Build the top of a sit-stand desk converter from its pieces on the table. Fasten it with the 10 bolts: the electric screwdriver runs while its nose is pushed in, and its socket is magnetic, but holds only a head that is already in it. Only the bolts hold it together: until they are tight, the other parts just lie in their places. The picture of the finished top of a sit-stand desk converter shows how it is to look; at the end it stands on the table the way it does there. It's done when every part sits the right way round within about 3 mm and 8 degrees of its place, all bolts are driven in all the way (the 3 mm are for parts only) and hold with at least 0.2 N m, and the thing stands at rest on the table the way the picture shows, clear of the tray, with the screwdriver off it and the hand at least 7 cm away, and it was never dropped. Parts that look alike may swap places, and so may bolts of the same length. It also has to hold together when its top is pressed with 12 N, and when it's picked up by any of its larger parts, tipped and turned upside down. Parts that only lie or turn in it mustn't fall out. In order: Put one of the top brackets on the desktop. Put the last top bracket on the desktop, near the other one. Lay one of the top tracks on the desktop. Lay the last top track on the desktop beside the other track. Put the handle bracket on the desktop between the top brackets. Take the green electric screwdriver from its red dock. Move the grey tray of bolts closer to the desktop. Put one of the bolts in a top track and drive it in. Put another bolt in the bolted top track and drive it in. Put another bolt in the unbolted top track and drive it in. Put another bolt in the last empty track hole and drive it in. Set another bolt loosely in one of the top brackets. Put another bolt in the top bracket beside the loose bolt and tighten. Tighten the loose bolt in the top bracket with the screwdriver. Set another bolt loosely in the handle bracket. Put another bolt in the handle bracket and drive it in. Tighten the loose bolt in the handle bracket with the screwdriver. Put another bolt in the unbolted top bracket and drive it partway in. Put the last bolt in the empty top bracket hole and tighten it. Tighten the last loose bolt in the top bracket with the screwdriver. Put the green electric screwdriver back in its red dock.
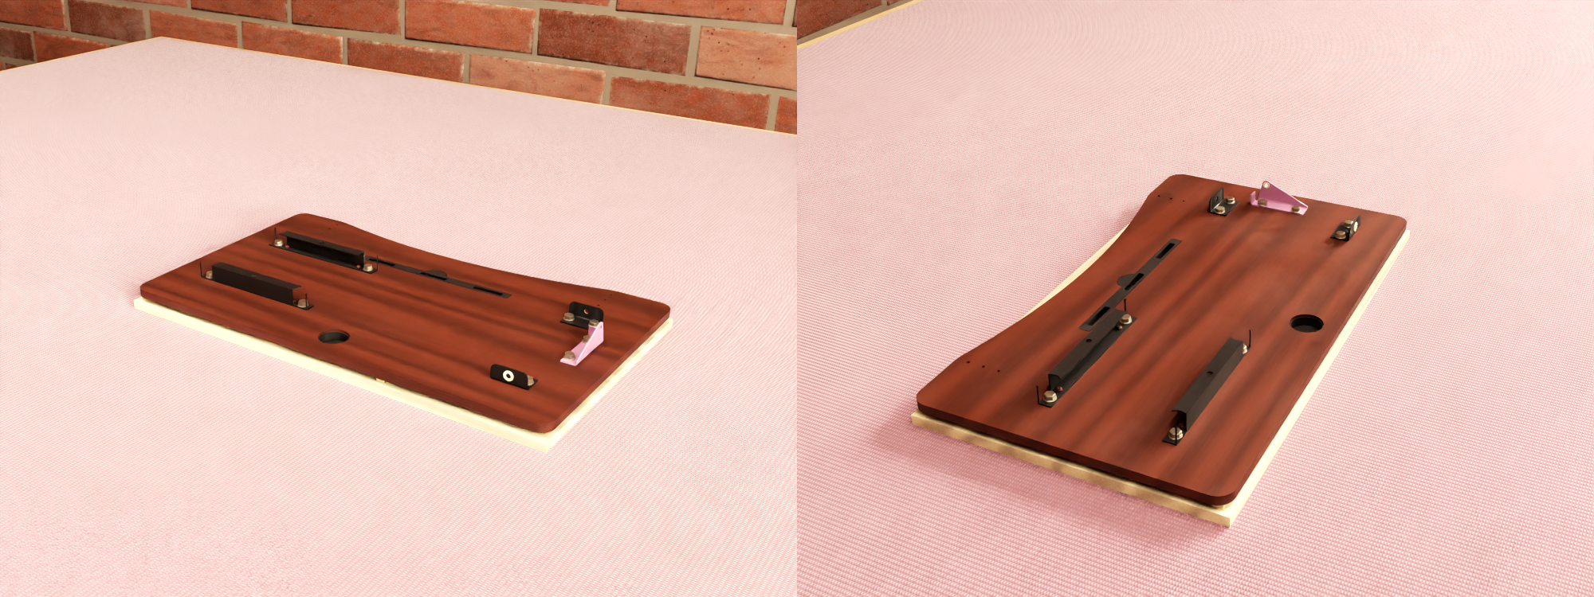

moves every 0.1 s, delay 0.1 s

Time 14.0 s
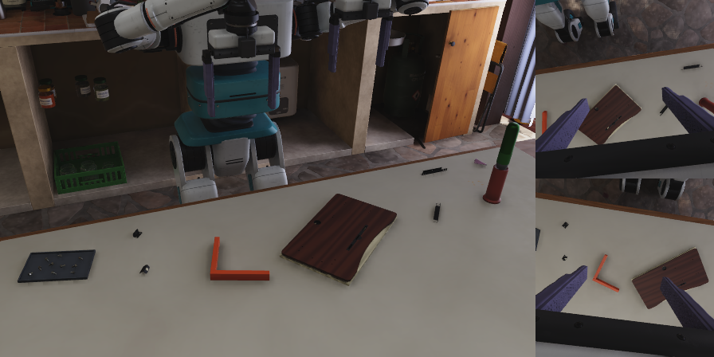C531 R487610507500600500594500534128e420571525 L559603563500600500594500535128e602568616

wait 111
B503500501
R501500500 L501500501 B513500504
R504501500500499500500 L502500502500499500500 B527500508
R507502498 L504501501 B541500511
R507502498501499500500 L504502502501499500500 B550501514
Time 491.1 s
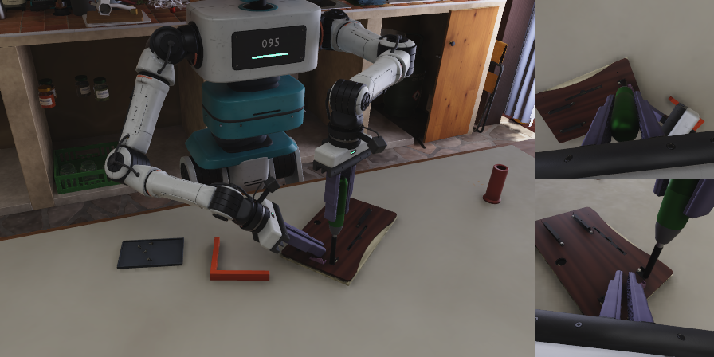C531 R534685480581558513516500401009e418650513 L539654471500600500428500430032e576588537

hold
hold
hold
hold
hold
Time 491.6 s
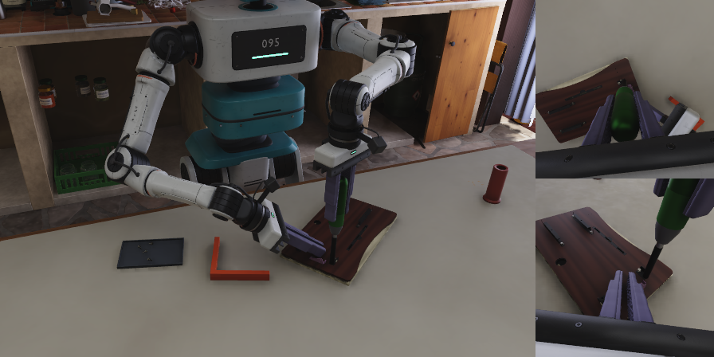C531 R534685480581558513516500401009e418650513 L539654471500600500428500430032e576588537

hold
hold
hold
hold
hold
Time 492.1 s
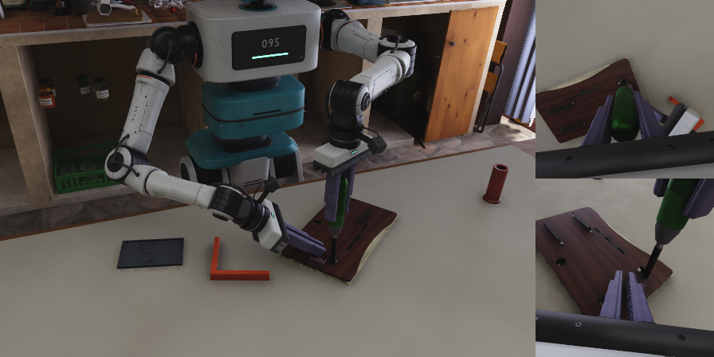C531 R534685480581558513516500401009e418650513 L539654471500600500428500430032e576588537

hold
hold
hold
hold
hold
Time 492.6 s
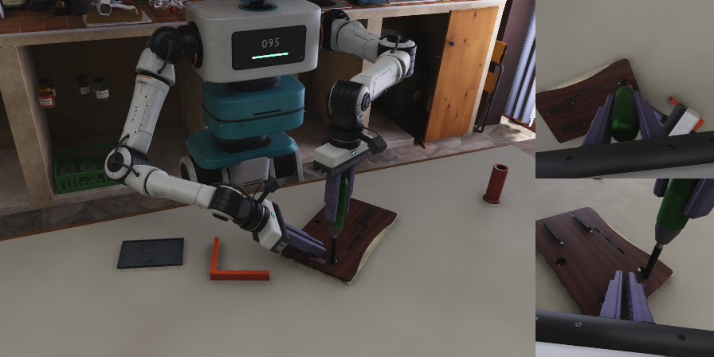C531 R534685480581558513516500401009e418650513 L539654471500600500429500430032e576588537

L500503500
L500502500
L500501500
L500500500
L500500500
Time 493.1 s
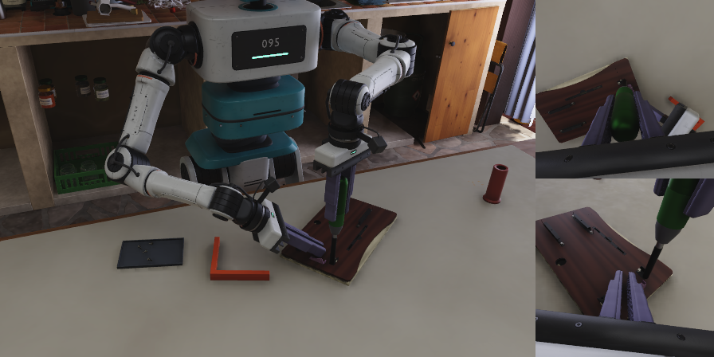C531 R534685480581558513516500401009e418650513 L539654471500600500428500430032e576588537

L500499500
hold
L500498500
hold
hold
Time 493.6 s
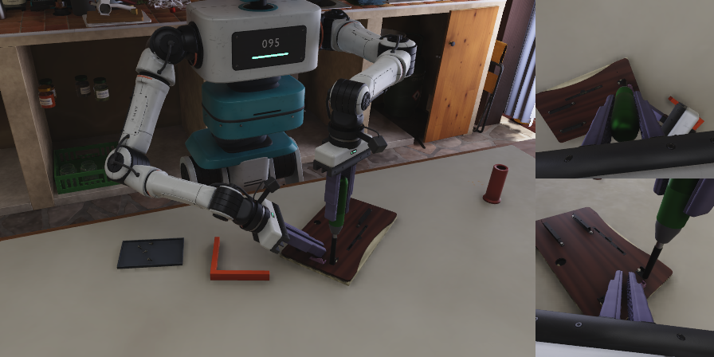C531 R534685480581558513516500401009e418650513 L539654471500600500428500430032e576588537

hold
hold
hold
hold
L500497500
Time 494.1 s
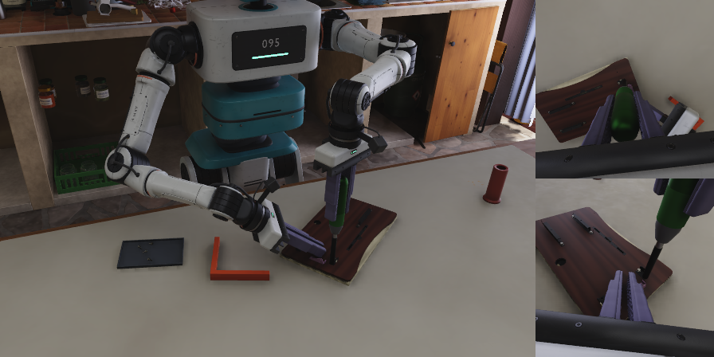C531 R534685480581558513516500401009e418650513 L539654471500600500428500430032e576588537

L500495500
L500493500
L500491500
L500493501
L502493503
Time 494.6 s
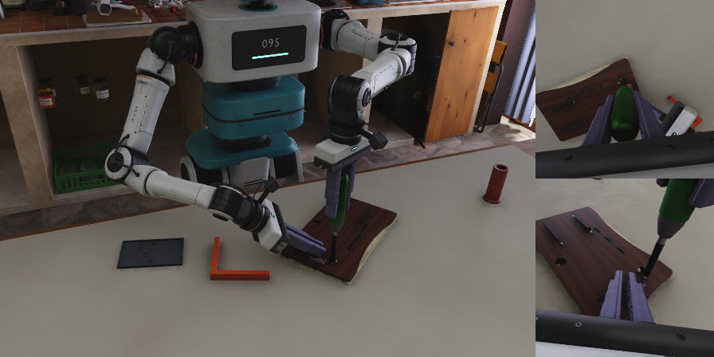C531 R534685480581558513516500401009e418650513 L539651471500600500428500430032e576586537

L503494505
L504497506
L504499507
L503500506
L502501504
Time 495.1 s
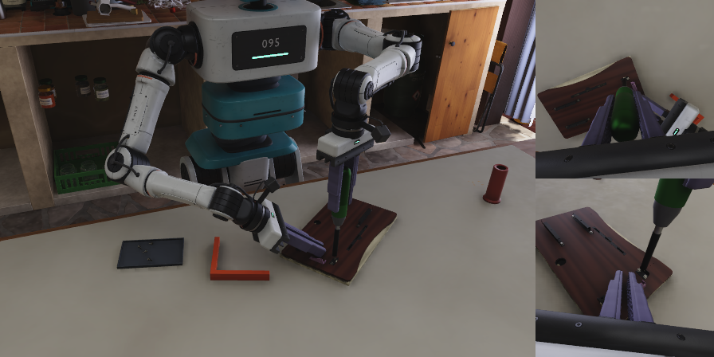C531 R534685480581558513516500401009e418650513 L541649474500600500428500430032e580585538

L501502502
L500503500
L500502500
L500502500
hold
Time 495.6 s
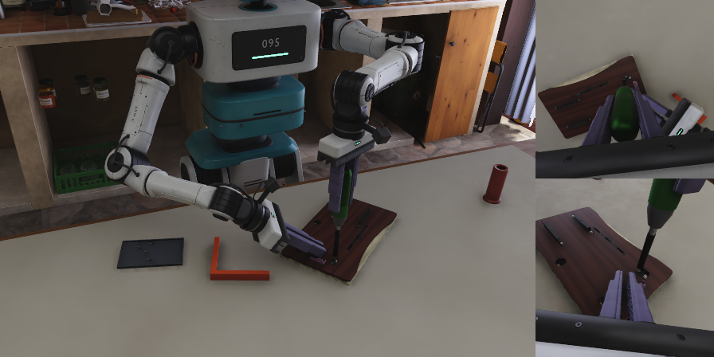C531 R534685480581558513516500401009e418650513 L541651475500600500428500430032e581586539

L500501500
L500501500
L500502500
hold
L500501500
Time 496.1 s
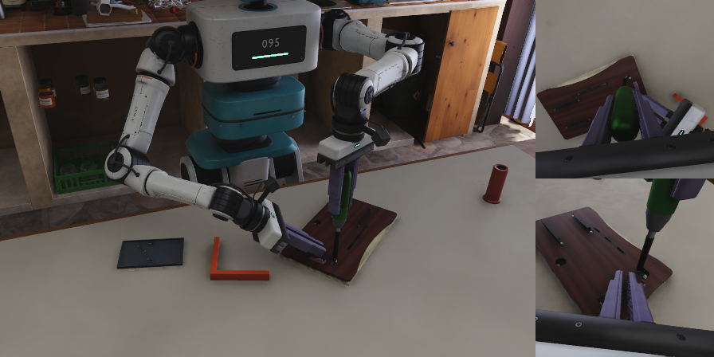C531 R534685480581558513516500401009e418650513 L541652475500600500428500430032e581587539

hold
L501500500
hold
hold
hold
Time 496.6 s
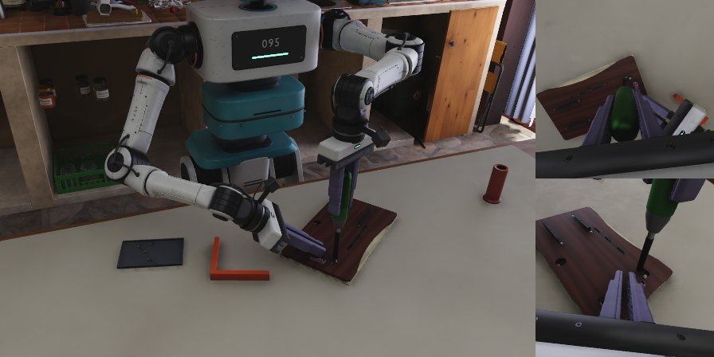C531 R534685480581558513516500401009e418650513 L541653475500600500428500430032e581587539

hold
hold
hold
L500501500
hold
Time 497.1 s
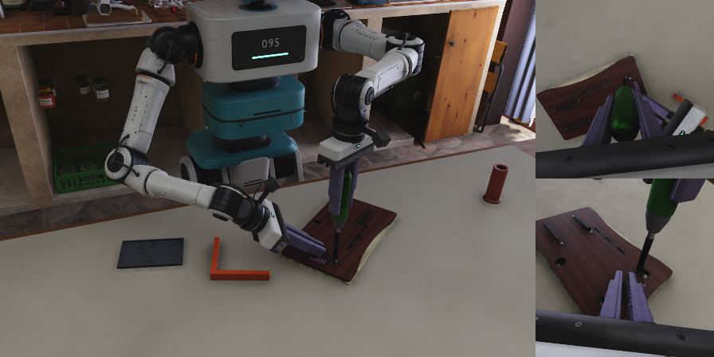C531 R534685480581558513516500401009e418650513 L541653475500600500428500430032e581587539

hold
L500502500
L500503500
L500505500
L500505500
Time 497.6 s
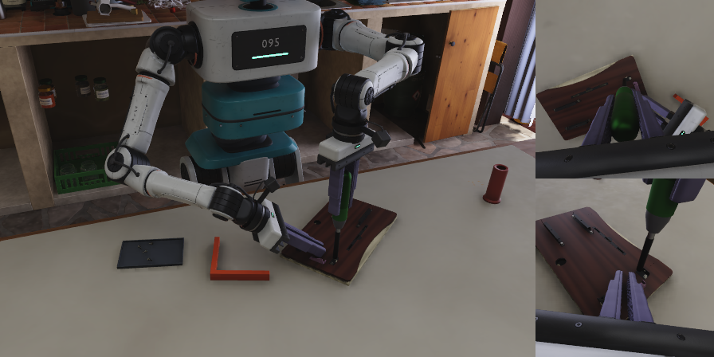C531 R534685480581558513516500401009e418650513 L541653475500600500428500430032e581587539

L500505500
L500506500
L500505499
L500505499
L500505500
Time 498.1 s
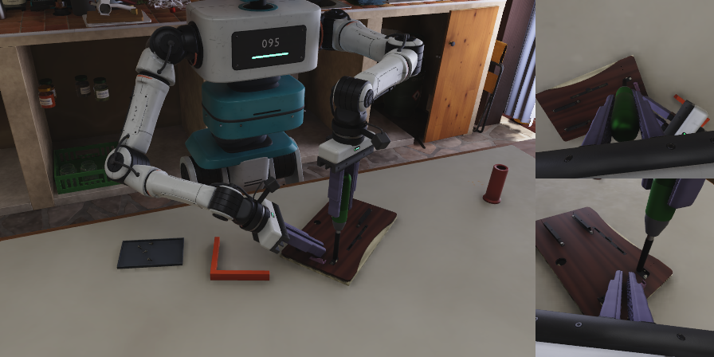C531 R534685480581558513516500401009e418650513 L542654475500600500428500430032e581588539

hold
hold
hold
hold
hold
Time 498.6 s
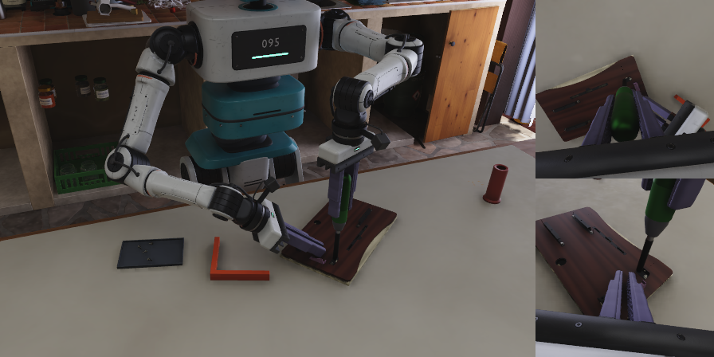C531 R534685480581558513516500401009e418650513 L541654475500600500428500430032e581588539

hold
hold
hold
hold
hold
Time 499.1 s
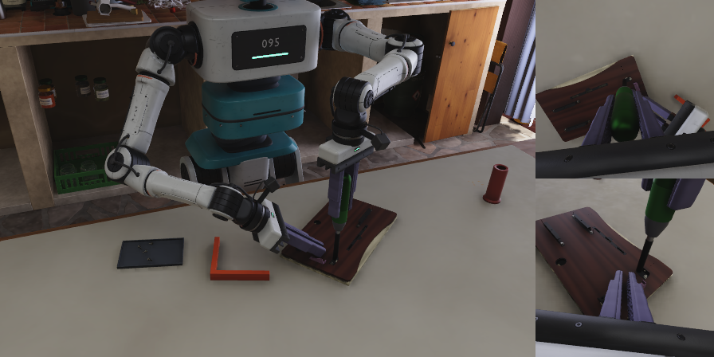C531 R534685480581558513516500401009e418650513 L541654475500600500428500430032e581588539

hold
hold
hold
hold
hold
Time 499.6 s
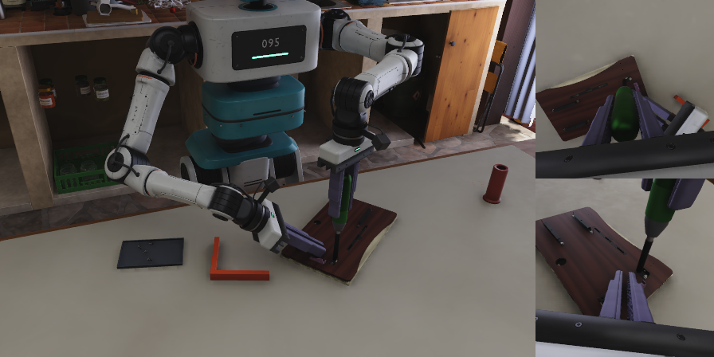C531 R534685480581558513516500401009e418650513 L542654475500600500429500430032e581588539

hold
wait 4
L500502500
L500500500
L500500500
L500500500
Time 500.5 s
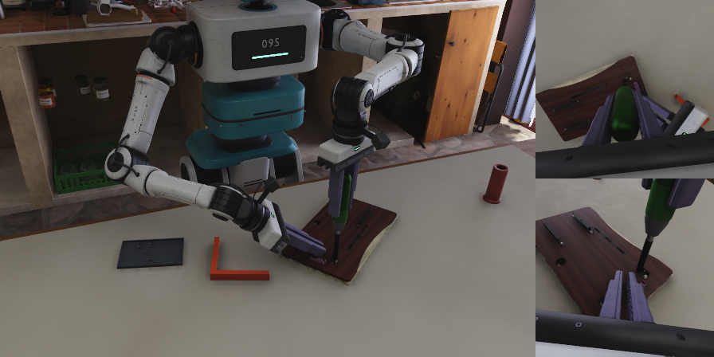C531 R534685480581558513516500401009e418650513 L542654475500600500428500430032e581588539

L500499500
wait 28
L500498500
hold
L500496500
L500492500
L498488500
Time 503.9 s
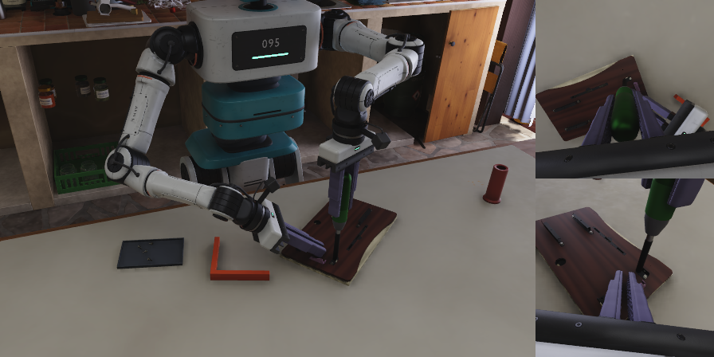C531 R534685480581558513516500401009e418650513 L542653475500600500428500430032e581587539

R499499500 L496485501
R498495500 L492483502
R496489499 L484480504
R490484498 L478479505
R483483498500501502500 L476480506
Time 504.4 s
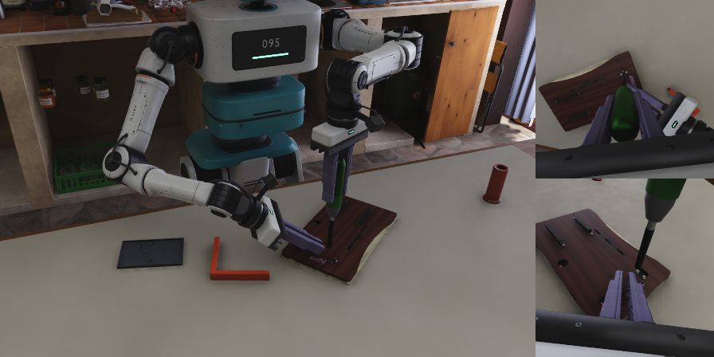C531 R532681479580558513516500401009e415648512 L535643476500600500428500430032e578582538

R474486498501502505500 L479483505
R465490497502503508500 L485488504
R457497498503504511500 L491493502
R452502499504505514500 L496496501
R449504499504506515500 L499498500
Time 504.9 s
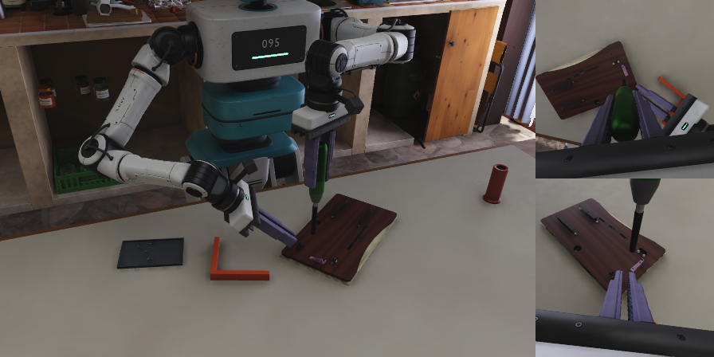C531 R511677478570571511508507401009e401639511 L528638478500600500428500430032e574579537

R448505498503506516500
R448506498503506516500
R448506497503507516500
R447506497502507516500
R446505498502507516500
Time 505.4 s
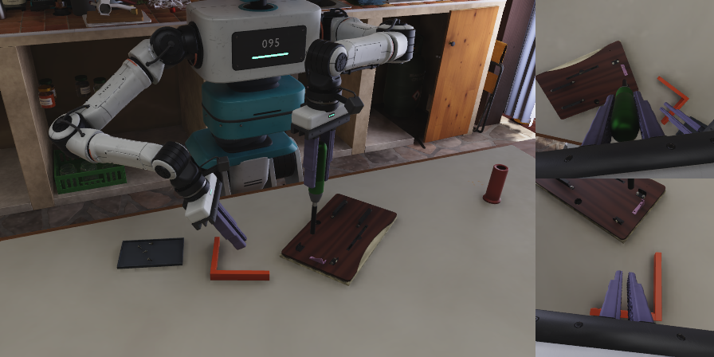C531 R482680478547588507492512401009e387626513 L528638478500600500428500430032e574579537

R446505499501508516500
R446504499501508516500
R446504499501508516500
R447504499500509516500
R449505498499509515500
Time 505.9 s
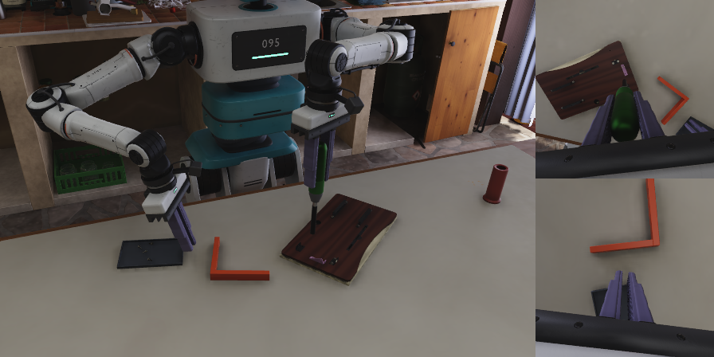C531 R452682477520598503472508404009e376612517 L528638478500600500428500430032e574579537

R453505498499508514500
R460506498499506512500
R469506498499504509500
R480507500499503506500
R490506500
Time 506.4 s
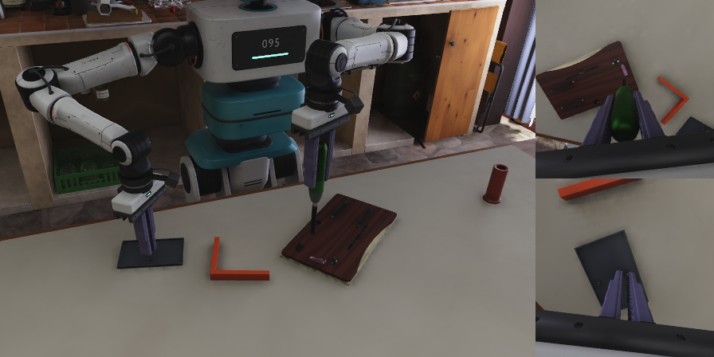C531 R433685477501600500462501408009e373604520 L528638478500600500428500430032e574579537

R497504500500501501500
hold
hold
hold
hold
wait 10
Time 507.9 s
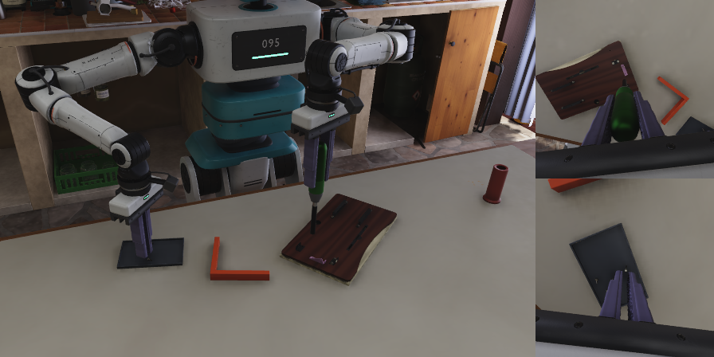C531 R431687477500600500460500408009e372604520 L528638478500600500428500430032e574579537

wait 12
R500501500
hold
R500503500
R500504500
R500504500
R500504500
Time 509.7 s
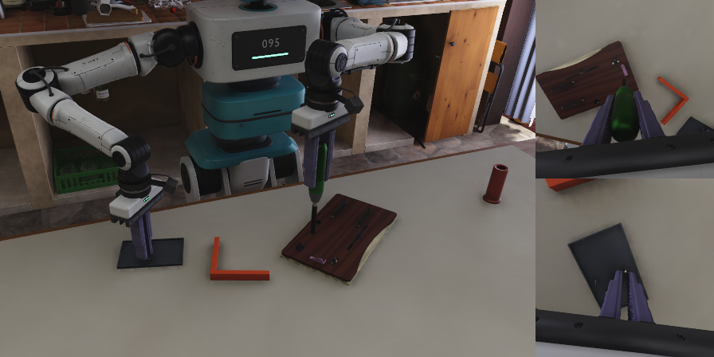C531 R431688477500600500460500408009e373605520 L528638478500600500428500430032e574579537

R500504500
R500504500
R500503500
R500502500
R500502500
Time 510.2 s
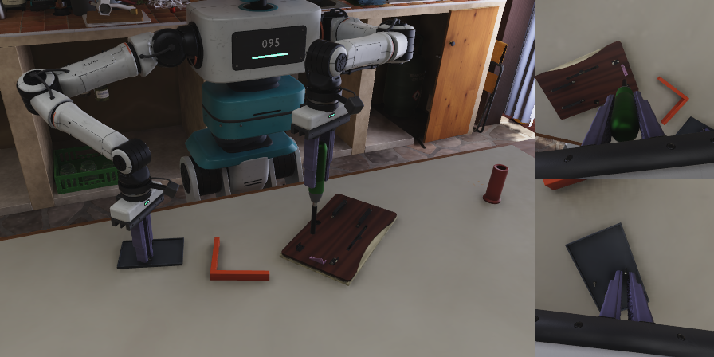C531 R432690477500600500460500408009e373606520 L528638478500600500428500430032e574579537

R500502500
hold
R500501500
R500501500500500500497
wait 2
R500500500500500500508
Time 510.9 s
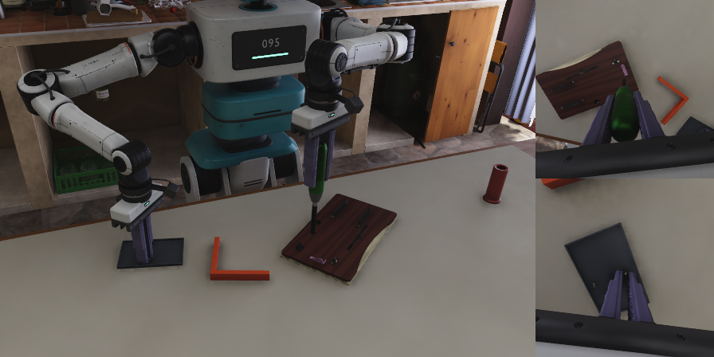C531 R432691477500600500460500408006e373606520 L528638478500600500428500430032e574579537

R500500500500500500497
hold
R500500500500500500497
hold
hold
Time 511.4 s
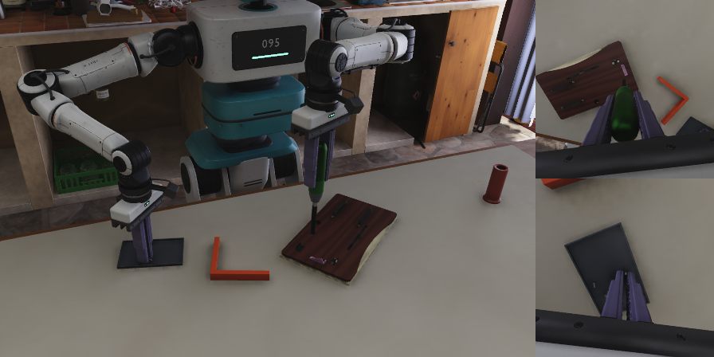C531 R432691477500600500460500408006e373606520 L528638478500600500428500430032e574579537

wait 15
R500499500
R500497500500499500500
R501495500500498500500
R502495501500493500500
R503496501500486500500
R504497502500480500500
